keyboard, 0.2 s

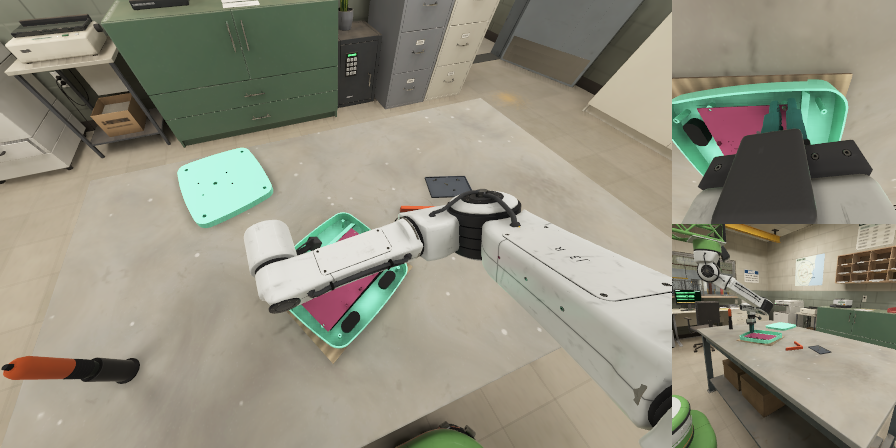R -109 557 175, -1 100 -1, -83 0 56, 12. Base. Head -20 56. Camera 1360, 0 83 56, 100 0 0

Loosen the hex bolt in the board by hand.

> d1 e12
